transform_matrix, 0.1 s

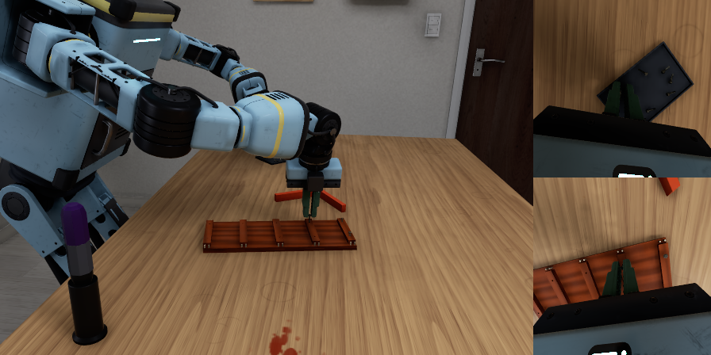R 568 -162 44, -4 20 -98, 99 16 0, 6. L 408 384 20, 7 46 -88, 99 -15 0, 9. Base. Camera 581 -1079 431, -11 94 -32, 99 12 1
right matrix: -0.161 0.986 -0.036 0.568 0.965 0.165 0.203 -0.162 0.206 -0.002 -0.978 0.044; gripper: 0.006
left matrix: 0.135 0.988 0.070 0.408 0.874 -0.152 0.462 0.384 0.467 -0.001 -0.884 0.020; gripper: 0.009
base: 0.000 0.000 0.000

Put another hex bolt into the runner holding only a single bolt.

right matrix: -0.161 0.986 -0.036 0.568 0.965 0.165 0.203 -0.163 0.206 -0.002 -0.978 0.043; gripper: 0.000
left matrix: 0.134 0.988 0.071 0.408 0.874 -0.152 0.462 0.384 0.468 0.000 -0.884 0.017; gripper: 0.010
